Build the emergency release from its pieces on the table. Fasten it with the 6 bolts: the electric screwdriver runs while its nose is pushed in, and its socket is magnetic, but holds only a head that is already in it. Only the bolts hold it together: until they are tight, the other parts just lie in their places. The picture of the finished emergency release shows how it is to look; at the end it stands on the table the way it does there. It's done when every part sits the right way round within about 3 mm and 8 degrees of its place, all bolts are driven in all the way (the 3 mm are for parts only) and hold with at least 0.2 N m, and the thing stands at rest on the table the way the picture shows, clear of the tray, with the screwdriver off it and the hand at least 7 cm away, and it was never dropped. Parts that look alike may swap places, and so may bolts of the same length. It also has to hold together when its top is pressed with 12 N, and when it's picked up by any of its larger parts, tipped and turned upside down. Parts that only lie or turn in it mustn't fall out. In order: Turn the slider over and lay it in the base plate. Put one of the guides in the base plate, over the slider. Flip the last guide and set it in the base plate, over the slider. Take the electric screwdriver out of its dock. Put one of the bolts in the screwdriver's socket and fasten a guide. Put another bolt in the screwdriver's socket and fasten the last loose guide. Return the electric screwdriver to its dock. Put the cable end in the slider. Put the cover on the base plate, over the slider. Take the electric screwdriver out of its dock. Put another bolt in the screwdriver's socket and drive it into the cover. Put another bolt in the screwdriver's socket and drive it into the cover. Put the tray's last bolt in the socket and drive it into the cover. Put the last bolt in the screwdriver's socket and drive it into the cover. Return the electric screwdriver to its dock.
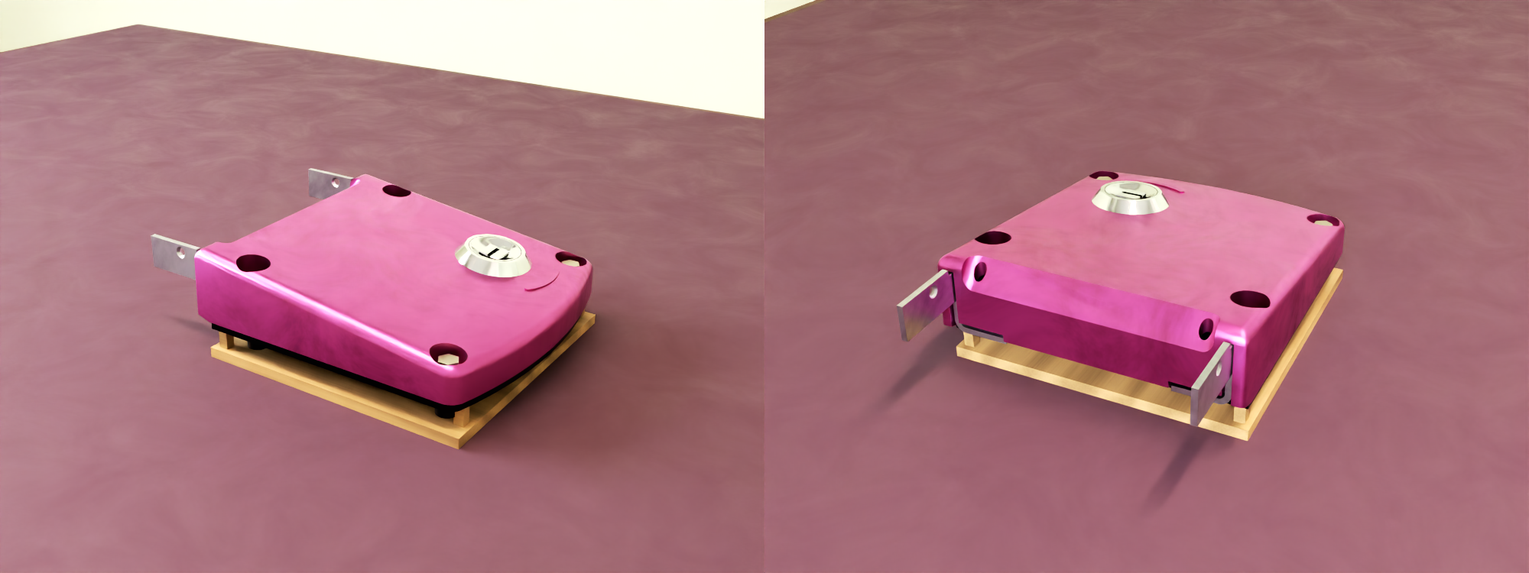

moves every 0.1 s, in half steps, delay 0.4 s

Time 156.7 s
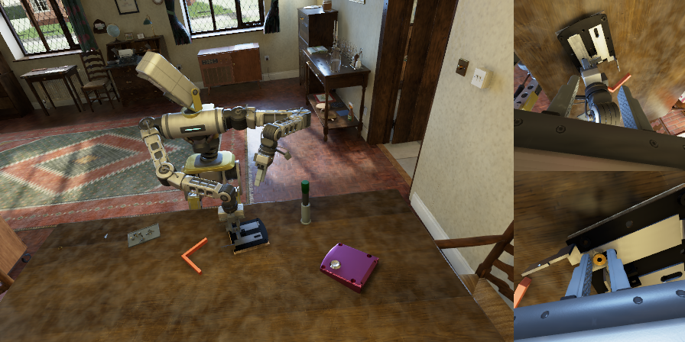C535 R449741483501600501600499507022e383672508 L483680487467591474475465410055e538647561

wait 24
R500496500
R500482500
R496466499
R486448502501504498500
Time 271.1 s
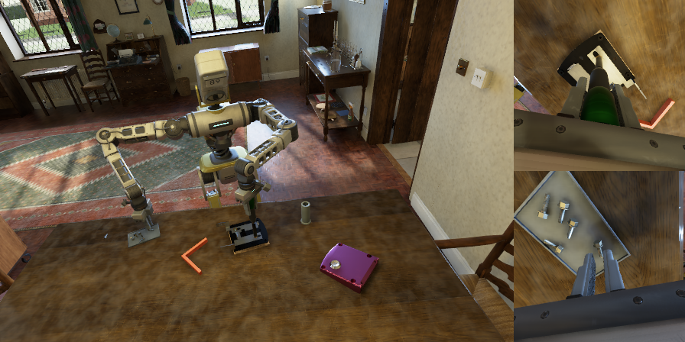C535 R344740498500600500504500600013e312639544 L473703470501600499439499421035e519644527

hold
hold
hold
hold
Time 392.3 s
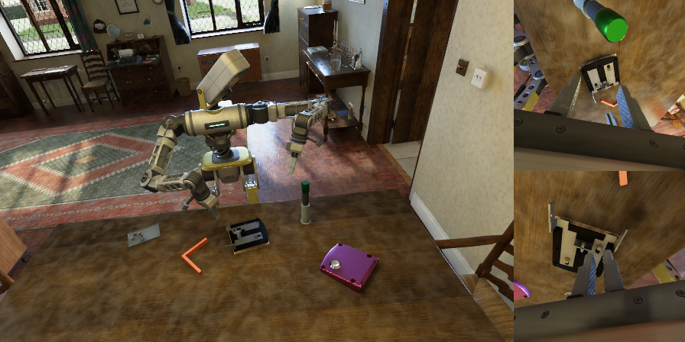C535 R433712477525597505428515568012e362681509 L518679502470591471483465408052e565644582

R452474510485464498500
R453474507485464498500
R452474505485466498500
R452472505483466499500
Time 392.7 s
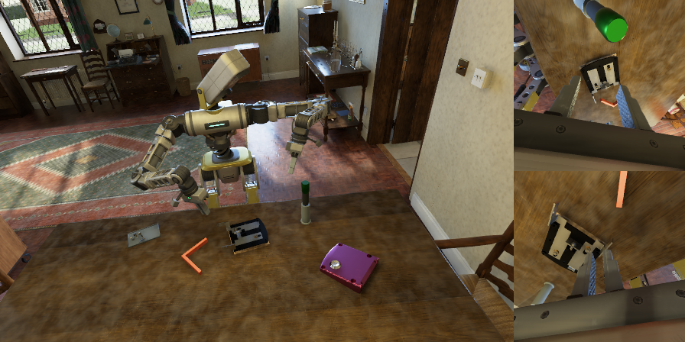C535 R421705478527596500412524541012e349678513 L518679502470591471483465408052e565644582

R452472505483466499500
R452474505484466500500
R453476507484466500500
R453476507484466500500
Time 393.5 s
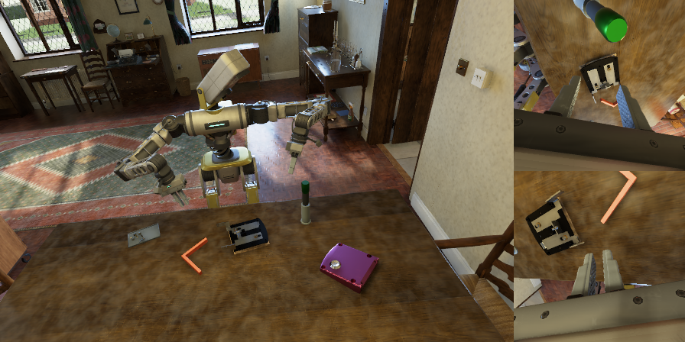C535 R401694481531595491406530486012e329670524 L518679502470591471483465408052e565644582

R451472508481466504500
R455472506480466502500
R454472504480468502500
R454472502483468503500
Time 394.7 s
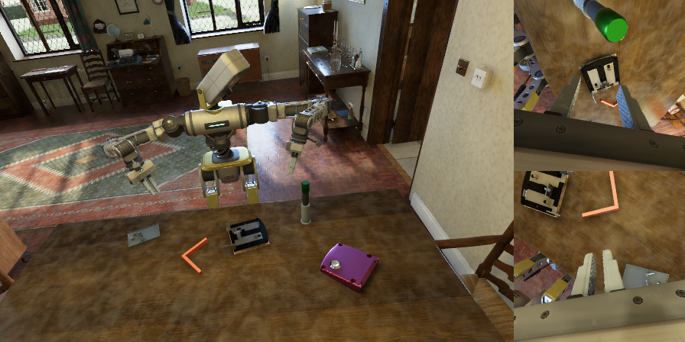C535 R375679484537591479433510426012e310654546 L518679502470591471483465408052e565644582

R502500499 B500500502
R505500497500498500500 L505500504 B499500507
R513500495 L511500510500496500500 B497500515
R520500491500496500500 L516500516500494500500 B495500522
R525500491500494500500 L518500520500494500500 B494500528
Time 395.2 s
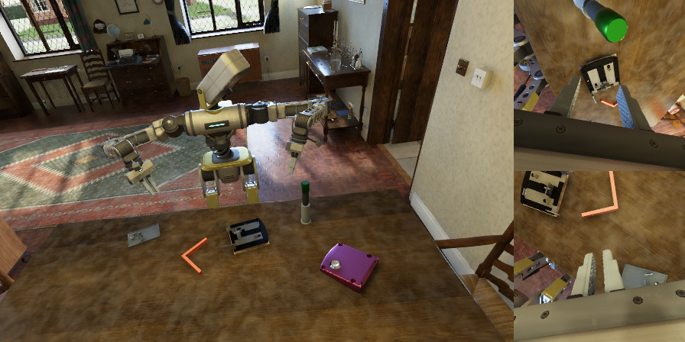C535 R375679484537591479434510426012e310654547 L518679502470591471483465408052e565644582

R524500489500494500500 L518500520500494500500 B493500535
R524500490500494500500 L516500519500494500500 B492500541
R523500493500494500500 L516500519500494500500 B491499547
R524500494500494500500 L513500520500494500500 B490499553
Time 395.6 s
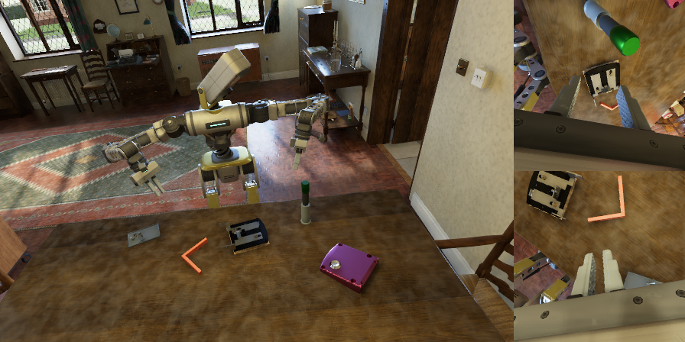C535 R383679481538591482440510421012e314657540 L524679510473591469490465407052e565644591

R521500494500494500500 L513500521500494500500 B489499559
R522500497500494500500 L512500521500496500500 B488500563
R522500498 L510500520500496500500 B487499567
R520500499500496500500 L508498517500496500500 B487499572
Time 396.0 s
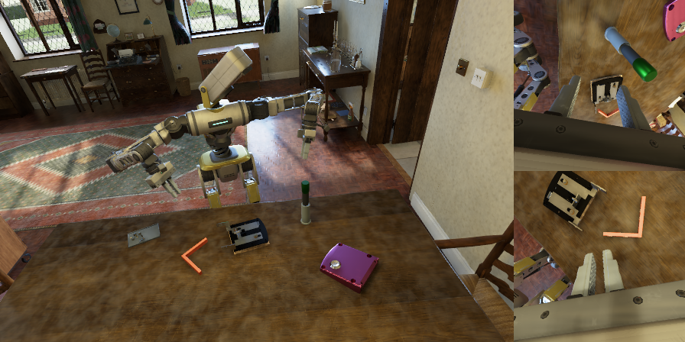C535 R405679477541591490457510410012e329661519 L538679534479591464509465407052e560644623

R516498499498496500500 L505498515500496500500 B486499576
R516500500500496500500 L504500516500496500500 B485499578
R514500503 L503500514 B484499580
R510500504500498498500 L502500512500498500500 B484499583
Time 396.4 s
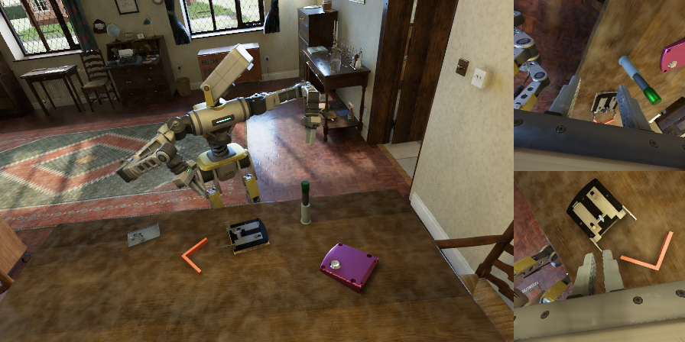C535 R432679479542591500479510403012e349663502 L548679566488591460531465411052e548644658

R508500502498498500500 L502500510 B484499585
R508500501498498500500 L501500508500498500500 B484498585
L499500504 B484498585
R500500500 B484499585
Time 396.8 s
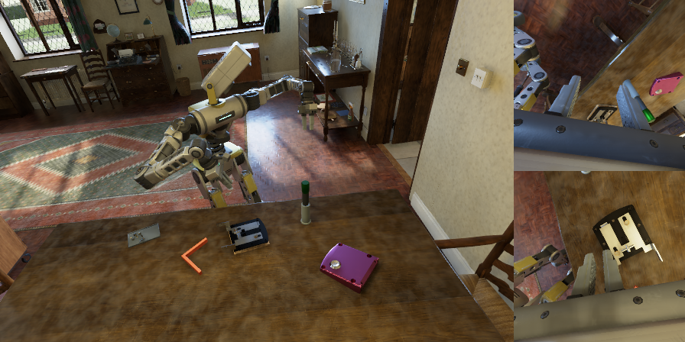C535 R461679490541591512505510401012e375663490 L549679603499591458553465423052e524644692

L500500500 B484499584
B484499582
R496500498 L502500496 B485499580
R494500494 L502500492 B485499578
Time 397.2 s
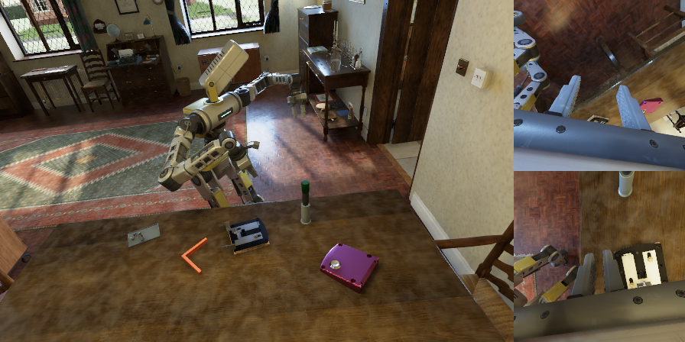C535 R482679504537591520528510405012e395664486 L542679636509591459569465437052e501644714

R494500494500502500500 L504500490500502500500 B486499575
R493500493 L504500491 B486499571
R490500490500504500500 L506500489500504500500 B487499567
R491500486 L509500487502504501500 B488499562
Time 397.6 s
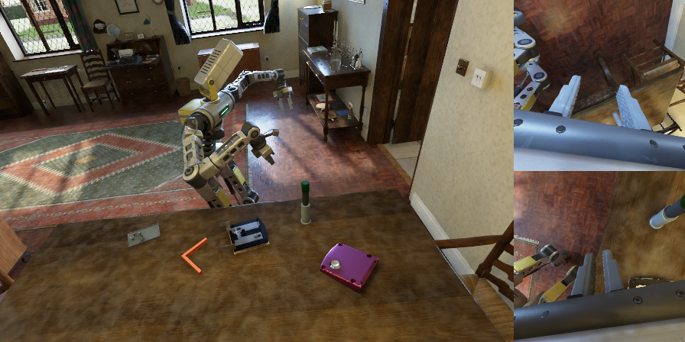C535 R500679525531591528551510414012e421664486 L526679667519591462583465456052e467644733

R490500485500504500500 L510500484501504501500 B489499557
R491500484500504500500 L512500483500504500500 B490500552
R488500484500506500500 L512500484500504500500 B492500547
R489500483500506500500 L513500484500506500500 B493500540
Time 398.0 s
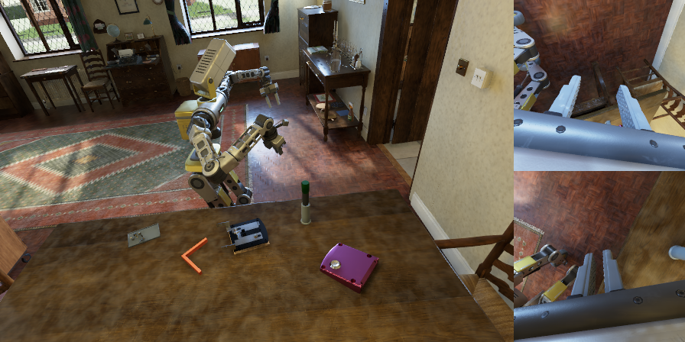C535 R509679544525591534566510425012e440663491 L508679689525591467589465472052e437644743

R489500478500506500500 L517500482500506500500 B494500533
R488500476502506499500 L518500480500506500500 B494500527
R489500476502506499500 L518500481500506500500 B496500521
R489500476501506502500 L518500479500506500500 B497500514
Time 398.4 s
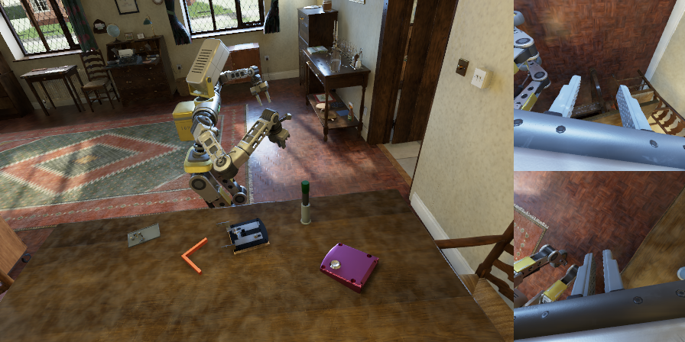C535 R513679557521591536574509434012e451662495 L495679700529591470592465483052e417644746

R490500476500506500500 L519500481500506500500
R487500475500506500500 L519500481500506500500 B503500501
R488500479 L516500483 B510500500
R495502489500502500500 L513502490500502500500 B518500500
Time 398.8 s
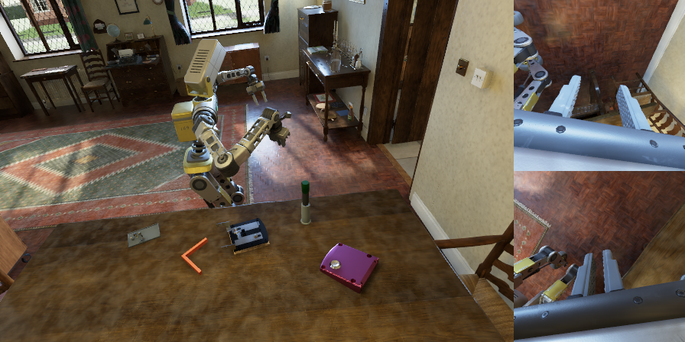C535 R513679560520590538576510436012e453659495 L490679703530591471593465486052e409644746

R500502496 L507502496500502500500 B527500500
L503500498 B535500500
B543500500
R502502499 B549500500
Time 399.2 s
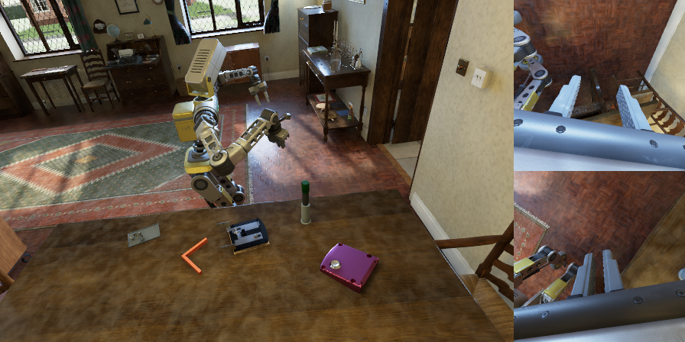C535 R513679556521590537574510434012e449655493 L495679700529591470592465483052e415644747

B555500500
B560500500
B565500500
B568500500
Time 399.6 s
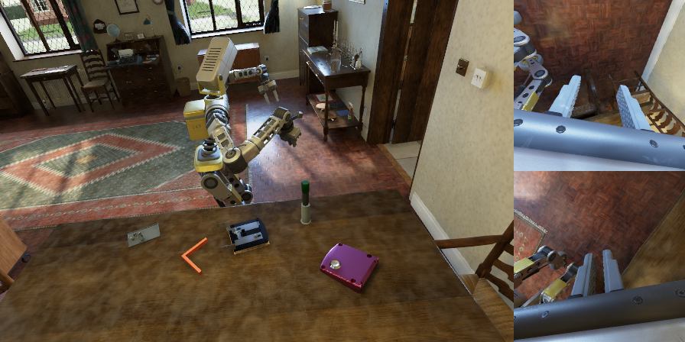C535 R531679558522590537574509433012e468654494 L515679701529591470592465482052e436644749

B570500500
B571500500
B571500500
B569500500
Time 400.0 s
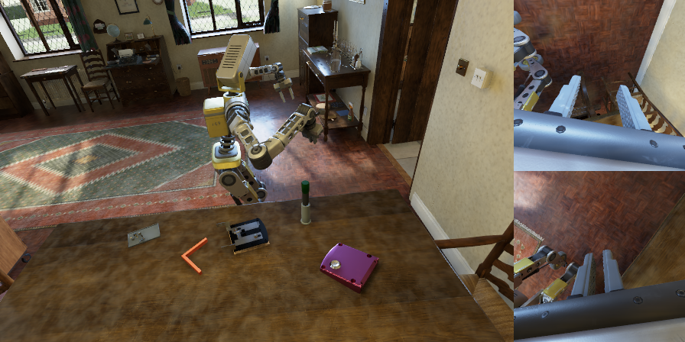C535 R559679561522590537574510433012e495654497 L542679705529591470592465482052e463644752

B567500500
B564500500
B560500500
B554500500
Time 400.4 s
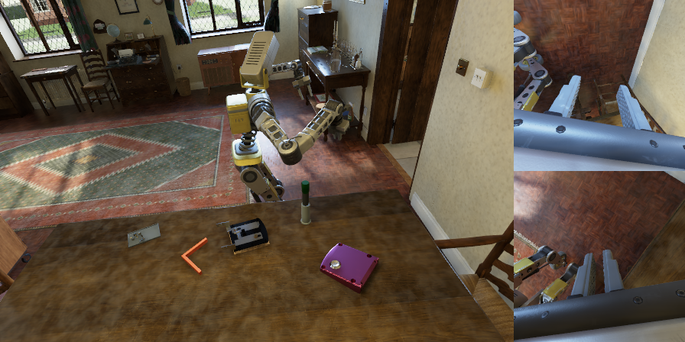C535 R589679565521590537574510433012e525654501 L573679708529591470592465482052e493644756

B548500500
R498498501500502500500 B542500500
B534500500
B526500500
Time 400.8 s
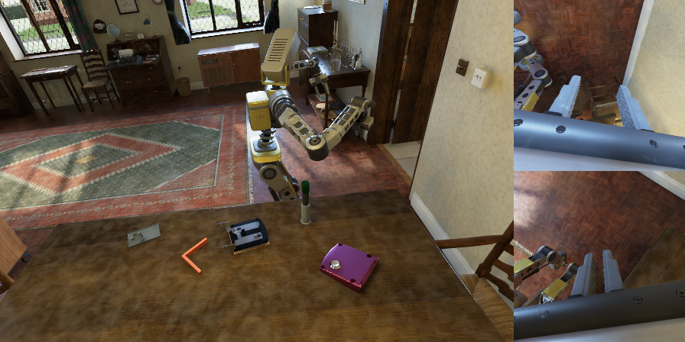C535 R613679568521590537574510433012e546654503 L596679711528591470592465482052e514644758

B517500500
B509500500
hold
hold
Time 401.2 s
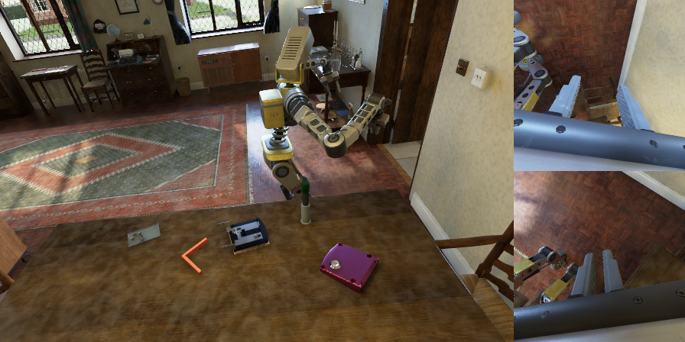C535 R630679570521591537573510433012e564654506 L613679713528591470592465482052e532644760

R499500498
hold
hold
hold
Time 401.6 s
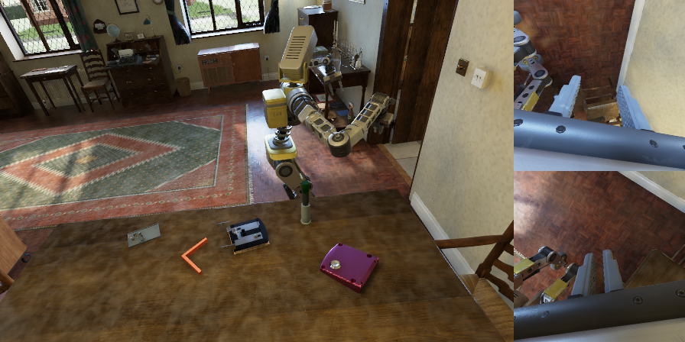C535 R633679570522590537573510433012e569654506 L616679713529591470592465482052e537644761

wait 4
B501500498
R497500495 L504500495 B506500492
R492500486500504500500 L512500488500504500500 B514500482
R488502477500508500500 L522502479500508500500 B522499470
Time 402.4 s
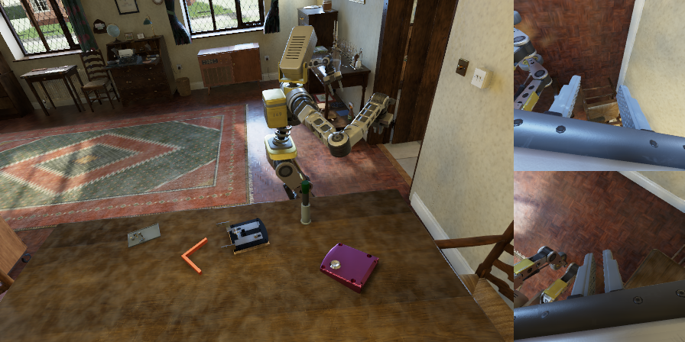C535 R633679570522590537573510433012e569654506 L616679713529591470592465482052e537644761

R483502470500508500500 L527502471500510500500 B530499459
R477500467500508500500 L526500468500510500500 B537498450
R478500469501510502500 L523500471500508500500 B543498442
R480500475501508502500 L520500471500508500500 B548497434
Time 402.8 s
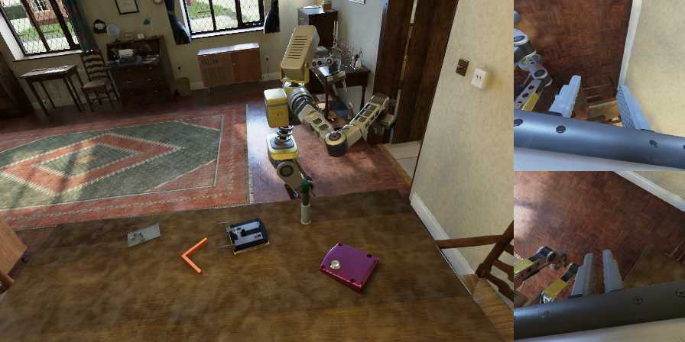C535 R633679565524590535569509429012e566653505 L624679709527591468591465477052e544644761

R479502479500506500500e460464506 L516500473500508500500 B552497428
R480500483500506500500 L513500476500506500500 B555496424
R484500488500506500500 L506500481500504500500 B557496422
R488500493e483490504 L504498485 B557496421
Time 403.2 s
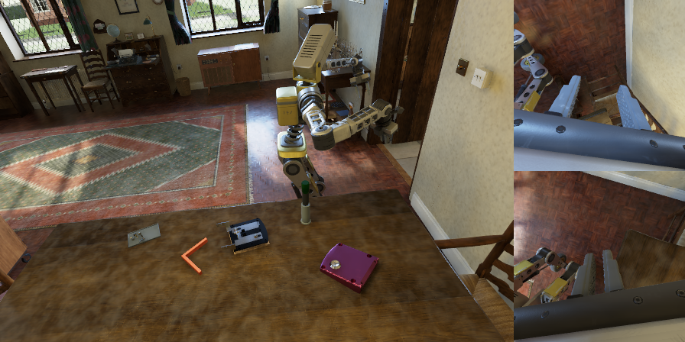C535 R632679540532590528549510413012e548639499 L661679682518591462582465454052e600644751

R492502497500502500500 L501500491500502500500 B557496421
R497500498 B556496423
R501502498 L499502502 B553496427
R508500502500498500500 L498498508501498498500 B549496433
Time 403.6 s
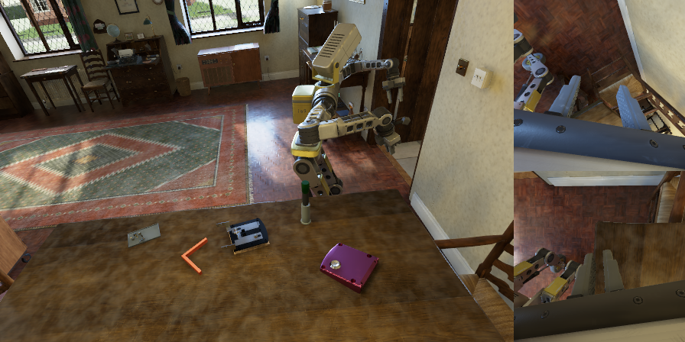C535 R629679519538590519527509404012e538634500 L691679650508591459569465436052e641645734

R514500504500496500500 L498498516501496498500 B544497439
R519500505500494500500 L498498523500494500500 B538498447
R525500506500494500500 L502500528500492500500 B531499456
R529498508500492500500 L501500533500492500500 B524499467
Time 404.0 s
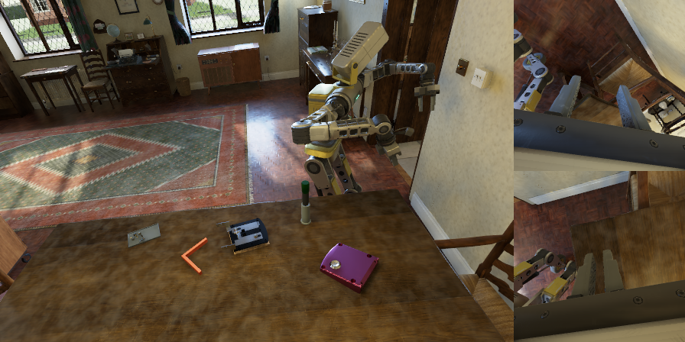C535 R625679496542590509502509400012e530635501 L717679607498591459551465421052e695644697

R533498508500492500500 L502498535498492500500 B516500477
R538500506500490500500e546554467 L502498539498490500500 B508500488
R539498508500490500500 L502500541500490500500
R533498508500492500500 L503500537500492500500
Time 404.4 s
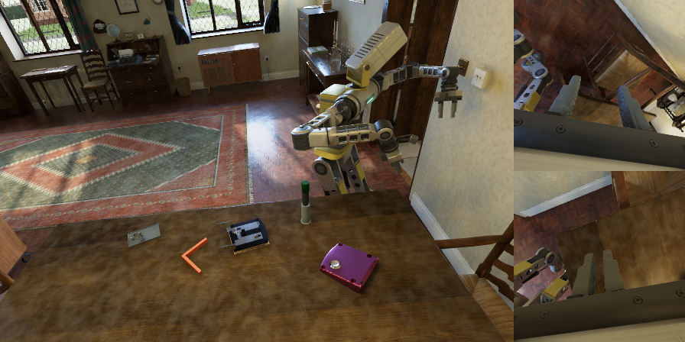C535 R625679486542590506493510401012e531639499 L726679589495591459544466417052e711644682

R523498506498494500500e534532484 L501498525500494500500
R512502502 L502500513
L501502504
R502500500500500500500
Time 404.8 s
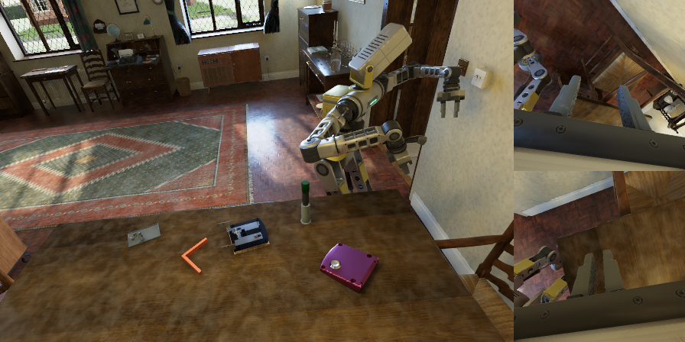C535 R631679484542590508497510401012e539649492 L729679591496591459547465419052e713645681

hold
hold
hold
hold
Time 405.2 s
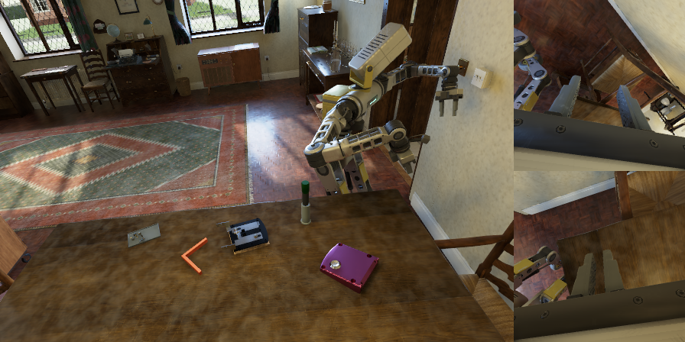C535 R634679485542590508499509400012e543654490 L729679594497591458549465420052e711644685

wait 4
R498502498500500500540
R491508492496496501540
R483514482493490503540
R472520466489482506540
R462526452482476507531
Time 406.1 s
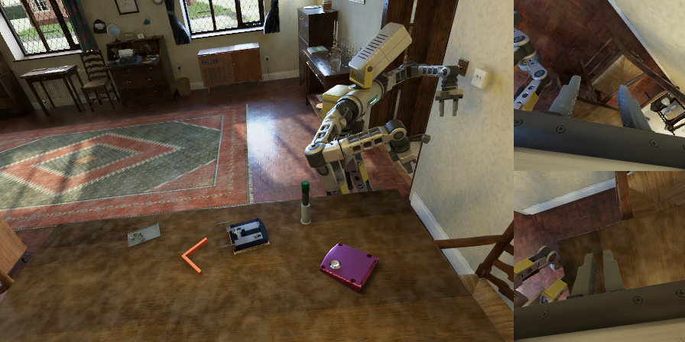C535 R634679485542590508499509400012e544654490 L729679594497591459549465420052e711644684

R455532447478472506500
R450534444478470508500
R448534443478470508500
R450534444478470508500
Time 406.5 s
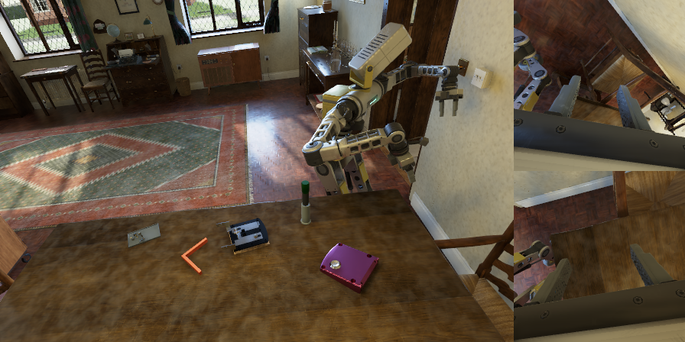C535 R630682481539592507507505400093e541652491 L729679594497591459549465420052e711644684

R452532444480470508500
R454532442480468510500
R454536442480468510500
R452540444482470511500
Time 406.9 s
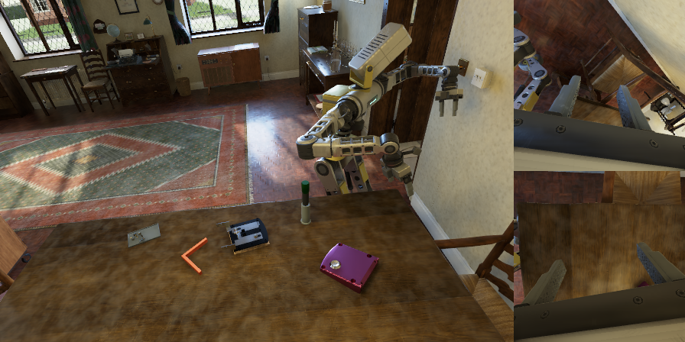C535 R619690468533594499531488406100e533644496 L729679594497591459549465420052e711644684

R452540442481470513500
R454538440481468513500
R455536438481468513500
R453534438483470513500
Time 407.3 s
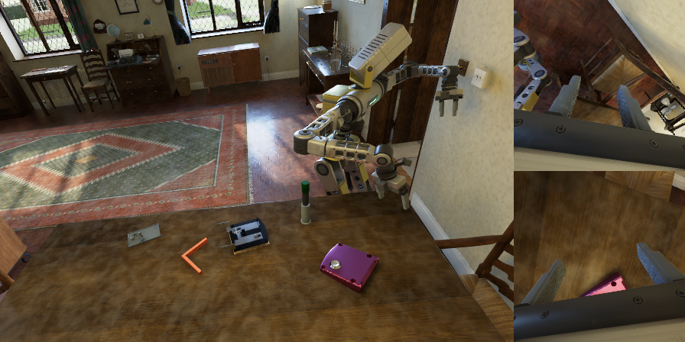C535 R609697455528596492553478418100e532641497 L729679594497591459549465420052e711644684

R450534442483470515500
R451532446483468515500
R451534446485468515500
R452536444485470515500
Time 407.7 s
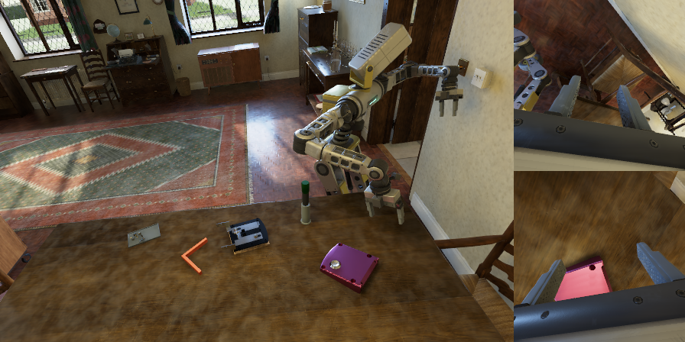C535 R598705442522596485572474436100e532643497 L729679594497591458549465420052e711644684

R454536442484470517500
R452532442486468518500
R452532444486468518500
R450534444486470520500
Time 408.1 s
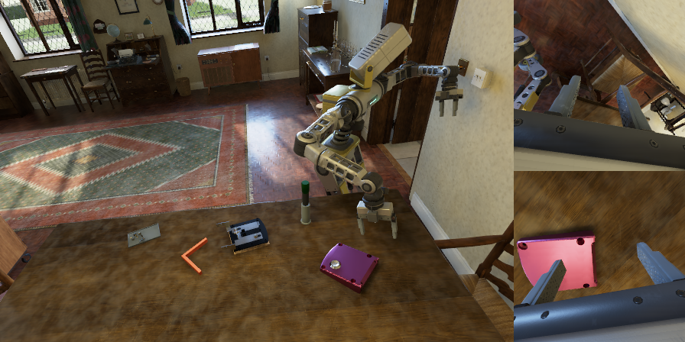C535 R589712432516596479586476455100e533645496 L729679594497591458549465420052e711644684

R450534444486470520500
R452532440488470518500
R459536447489474516500
R471538460491480513500
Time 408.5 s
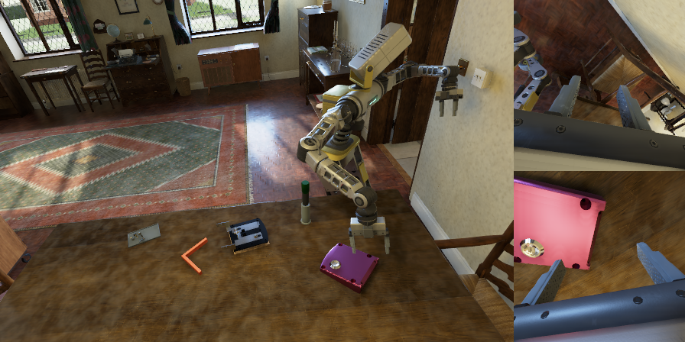C535 R579719419510595472596484479100e536651494 L729679594497591459549465420052e711644684

R486538479495488507500
R498534491
R500522500
hold
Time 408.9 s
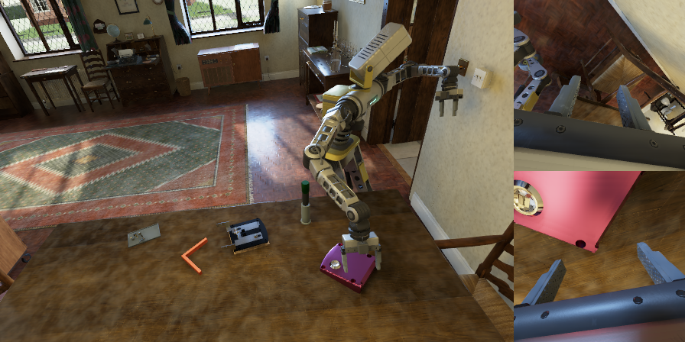C535 R569727407504594465600496501100e541659492 L729679594497591459549465420052e711644684

hold
hold
hold
hold
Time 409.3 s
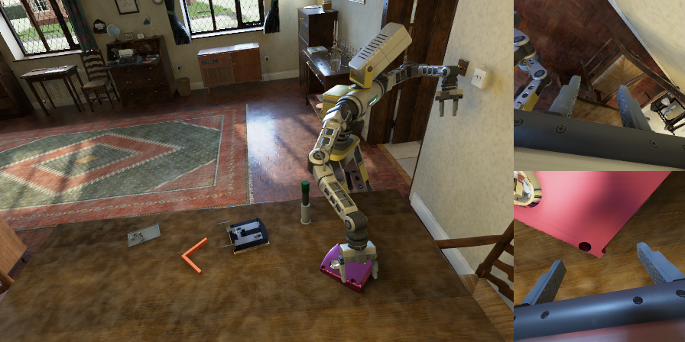C535 R567734404503593463600499506100e545663491 L729679594497591459549465420052e711644684

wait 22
E497501
E482501
E457502
E427504
E398505
E373507
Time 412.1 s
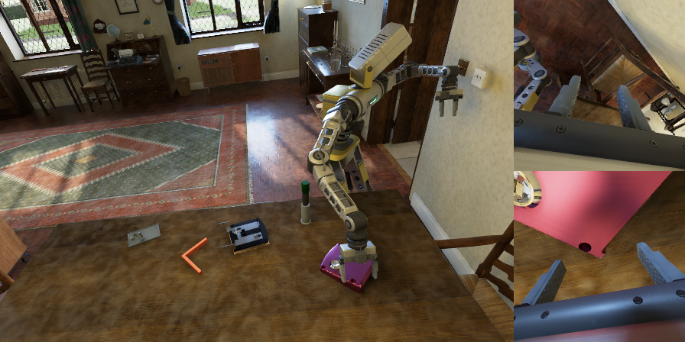C535 R567734404503593463600499506100e545663491 L729679594497591459549465420052e711644684

E353507
E340508
E333508
E335508
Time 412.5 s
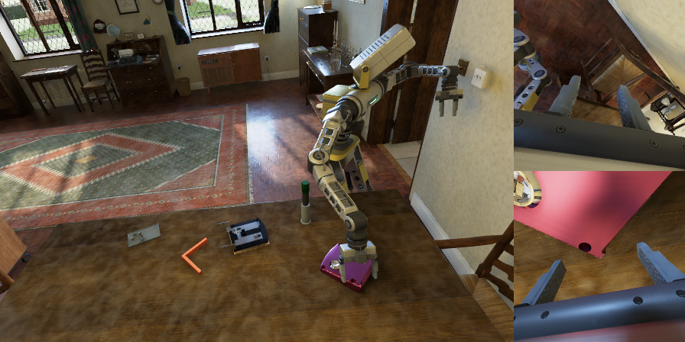C535 R567734404503593463600499506100e545663491 L729679594497591459549465420052e711644684

E344508
E361507
E383506
E411504
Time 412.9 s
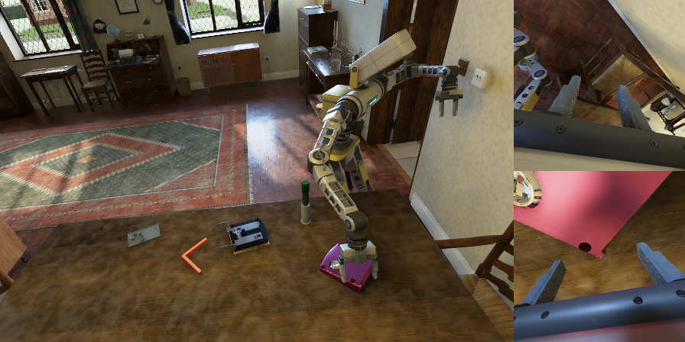C535 R567734404503593463600499506100e545663491 L729679594497591459549465420052e711644684

E443503
hold
hold
hold
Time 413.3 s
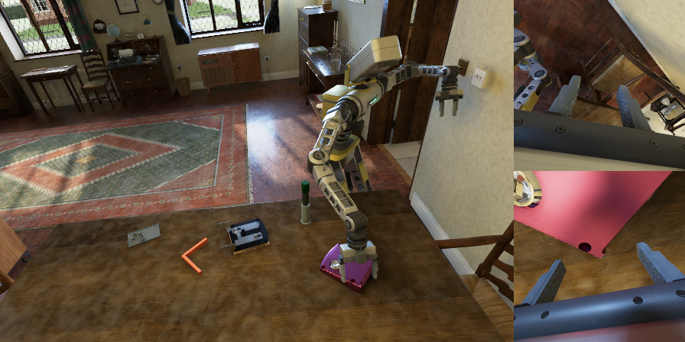C535 R567734404503593463600499506100e545663491 L729679594497591459549465420052e711644684

hold
hold
hold
hold
